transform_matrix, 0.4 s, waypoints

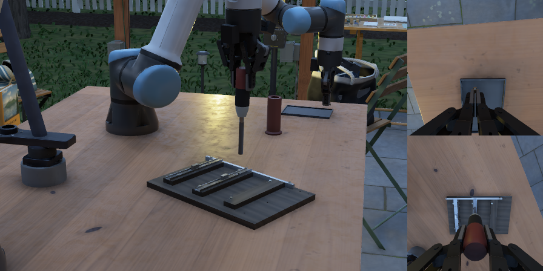R 438 93 1004, 1 2 -100, 87 -50 0, 31. L 585 720 811, 0 0 -100, -8 -100 0, 2. Camera 687 -1263 1324, -23 92 -31, 97 24 0
right matrix: 0.496 0.868 0.013 0.438 0.868 -0.496 0.016 0.093 0.020 0.003 -1.000 1.004; gripper: 0.031
left matrix: 0.997 -0.077 -0.004 0.585 -0.077 -0.997 -0.004 0.720 -0.004 0.005 -1.000 0.811; gripper: 0.002

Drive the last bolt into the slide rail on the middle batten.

right matrix: 0.497 0.868 0.003 0.438 0.868 -0.497 0.020 0.093 0.019 -0.008 -1.000 1.005; gripper: 0.010
left matrix: 0.946 -0.302 -0.122 0.575 -0.317 -0.938 -0.137 0.666 -0.073 0.168 -0.983 0.838; gripper: 0.000
